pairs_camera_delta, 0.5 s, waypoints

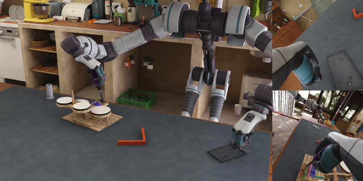R -208 -46 1729, 21 90 39, 73 12 -67, 25, tips 22 36 153, 33 80 154, 9 83 153. L 440 244 1341, -1 93 37, 78 -23 58, 0, tips 24 -44 134, 27 -72 136, 9 -54 93. Base. Camera 1547, 0 -93 -37

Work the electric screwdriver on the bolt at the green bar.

R: position x=-2 y=-11 z=-4 rotation rx=+4.5 ry=+19.7 rz=+7.9 grip=-15 thumb thumb_x=+1 thumb_y=+26 thumb_z=-9 index index_x=-2 index_y=-9 index_z=-3 middle middle_x=-1 middle_y=-17 middle_z=-7 | L: position x=+1 y=+0 z=+0 thumb thumb_x=+0 thumb_y=+0 thumb_z=+0 index index_x=+0 index_y=+0 index_z=+0 middle middle_x=+0 middle_y=+0 middle_z=+0 | base forward=+0 left=+0 turn_left=+0.0
